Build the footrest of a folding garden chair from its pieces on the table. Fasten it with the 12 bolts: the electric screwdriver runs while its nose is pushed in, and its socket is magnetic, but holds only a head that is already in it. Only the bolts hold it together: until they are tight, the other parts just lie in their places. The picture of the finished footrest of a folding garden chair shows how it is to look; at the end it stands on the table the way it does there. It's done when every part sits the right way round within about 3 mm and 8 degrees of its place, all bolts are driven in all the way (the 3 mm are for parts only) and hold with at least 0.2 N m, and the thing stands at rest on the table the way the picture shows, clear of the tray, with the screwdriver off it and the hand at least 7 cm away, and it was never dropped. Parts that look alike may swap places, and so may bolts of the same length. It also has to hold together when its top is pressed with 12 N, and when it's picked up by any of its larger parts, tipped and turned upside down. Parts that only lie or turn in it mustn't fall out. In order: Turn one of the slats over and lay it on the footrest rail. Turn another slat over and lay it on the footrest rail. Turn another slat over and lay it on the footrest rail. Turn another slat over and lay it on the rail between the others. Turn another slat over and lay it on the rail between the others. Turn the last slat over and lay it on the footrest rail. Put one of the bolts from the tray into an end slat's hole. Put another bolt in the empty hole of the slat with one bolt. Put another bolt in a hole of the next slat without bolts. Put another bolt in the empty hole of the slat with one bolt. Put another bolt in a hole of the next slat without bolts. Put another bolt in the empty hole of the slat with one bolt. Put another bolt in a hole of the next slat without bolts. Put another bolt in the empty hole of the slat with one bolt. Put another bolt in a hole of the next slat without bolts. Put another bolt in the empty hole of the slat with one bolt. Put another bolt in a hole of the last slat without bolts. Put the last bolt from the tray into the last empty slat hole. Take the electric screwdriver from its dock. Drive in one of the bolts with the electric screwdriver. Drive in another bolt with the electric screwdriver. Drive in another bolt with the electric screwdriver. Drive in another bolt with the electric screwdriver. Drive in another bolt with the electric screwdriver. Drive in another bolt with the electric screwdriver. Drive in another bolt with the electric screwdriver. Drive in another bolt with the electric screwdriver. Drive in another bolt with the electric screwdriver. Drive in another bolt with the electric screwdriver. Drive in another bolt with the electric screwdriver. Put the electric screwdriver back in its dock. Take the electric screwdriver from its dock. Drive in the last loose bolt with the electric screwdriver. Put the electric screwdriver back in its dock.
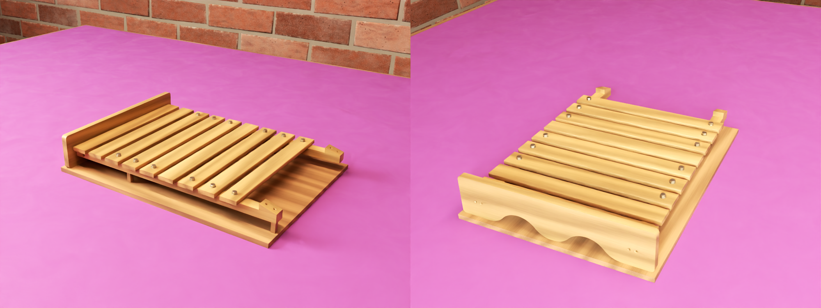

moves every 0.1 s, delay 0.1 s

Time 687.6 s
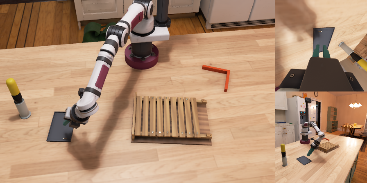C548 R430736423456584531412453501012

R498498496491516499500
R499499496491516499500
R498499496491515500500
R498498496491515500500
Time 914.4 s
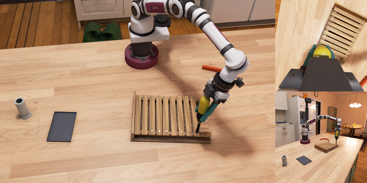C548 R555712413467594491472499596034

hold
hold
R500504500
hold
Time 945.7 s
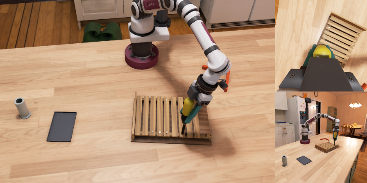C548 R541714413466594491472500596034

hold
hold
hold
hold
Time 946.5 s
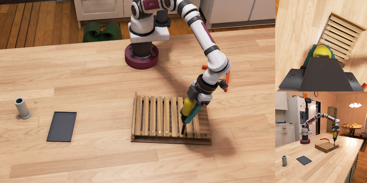C548 R541714413466594491472500596034

hold
hold
hold
hold
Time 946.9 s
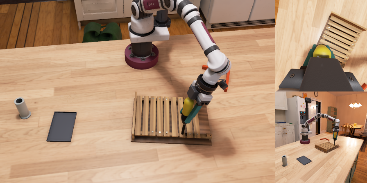C548 R541714413466594491472500596034

hold
hold
hold
hold
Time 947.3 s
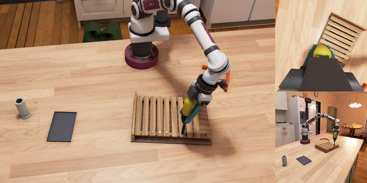C548 R541714413466594491472500596034

hold
hold
hold
hold
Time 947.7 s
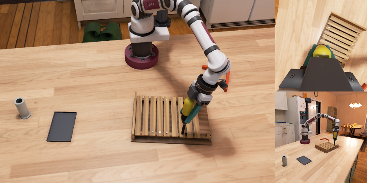C548 R541714413466594491472500596034

hold
hold
hold
hold
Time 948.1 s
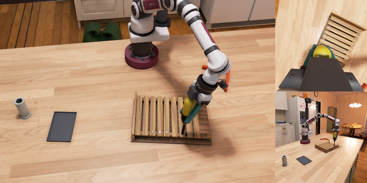C548 R541714413466594491472500596034

hold
hold
hold
hold
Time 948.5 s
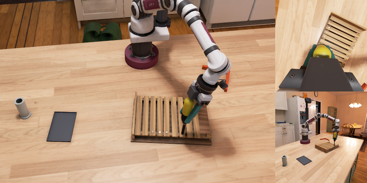C548 R541714413466594491472500596034

hold
hold
hold
hold
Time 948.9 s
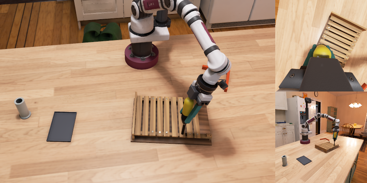C548 R541714413466594491472500596034

hold
hold
hold
hold
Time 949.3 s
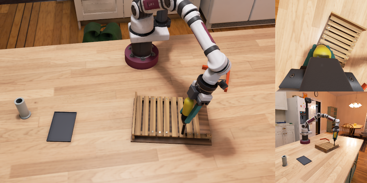C548 R541714413466594491472500596034

hold
hold
R500503500
R500501500
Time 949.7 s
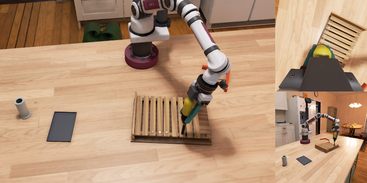C548 R541714413466594491472500596034

R500499501499500500500
R499499502497500499500
R498500505495500498500
R498500508492500498500
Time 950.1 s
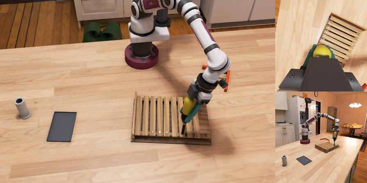C548 R541713413467594489472502596034

R497500510491500498500
R497501510491500497500
R497502510491500497500
R497502511491501497500
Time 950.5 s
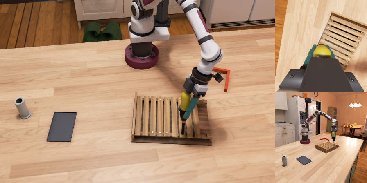C548 R540713417471592474472517594034

R496502511491501497500
R496502511491500497500
R497502510493500498500
R498501508495501498500
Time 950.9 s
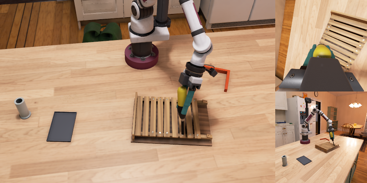C548 R539714421476588458473535590034

R499500505497501499500
R500498502499500500500
R500496499500500500500
R501493498502500500500
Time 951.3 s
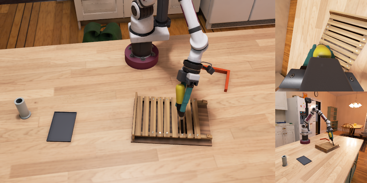C548 R538714423476586454474540588034

R501492497503500501500
R500492498503500501500
R499491499503501501500
R498489499505501501500
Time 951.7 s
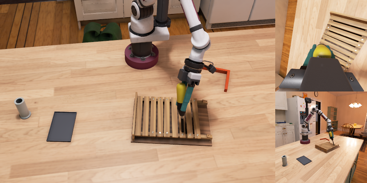C548 R538711422476587457474536589034

R496489497508501502500
R492490493510502503500
R489492490511503503500
R488494488512503503500
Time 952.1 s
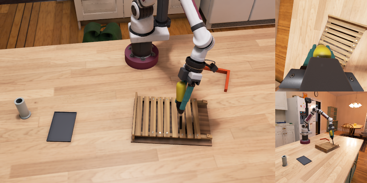C548 R536707421473591469475525594034

R488496487511503503500
R489497488510502503500
R490497490508502502500
R492497491506501502500
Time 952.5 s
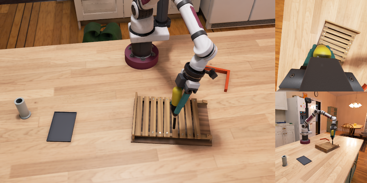C548 R531705416468594487479507598034

R493497492504501502500
R495498493
R497498496500500500500
R498498498
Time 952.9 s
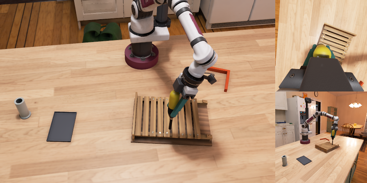C548 R528704413466594494481499598034

hold
R500499500
hold
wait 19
R499495500500501500500
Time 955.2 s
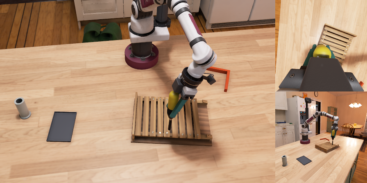C548 R527704412466594494481500598034

R497492500
R491495501500503500500
R484499502500504500500
R481502503500505500500
